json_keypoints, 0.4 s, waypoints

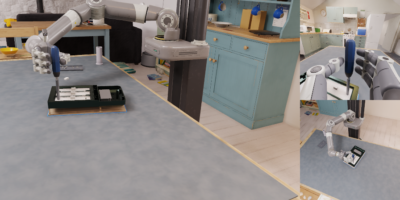R 697 292 205, -15 99 -3, 99 15 0, 34, tips 0 -30 176, 30 27 178, 0 28 178, -30 27 178. Base. Camera 809 1403 490, -40 -84 -37, -91 41 5
{"arm": {"points": [714.5, 173.3, 208.0, 669.9, 287.9, 204.6, 723.3, 295.9, 204.6], "thumb": [0.0, -29.7, 175.6], "index": [30.3, 27.3, 178.1], "middle": [0.0, 27.6, 178.3], "ring": [-30.3, 27.3, 178.3]}, "base": [0.0, 0.0, 0.000]}

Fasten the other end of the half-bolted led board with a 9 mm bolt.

{"arm": {"points": [713.2, 172.2, 209.2, 669.9, 287.0, 205.7, 721.3, 294.6, 205.8], "thumb": [0.0, -29.2, 175.9], "index": [30.3, 26.3, 178.1], "middle": [0.0, 26.7, 178.3], "ring": [-30.3, 27.3, 178.4]}, "base": [0.0, 0.0, -0.001]}
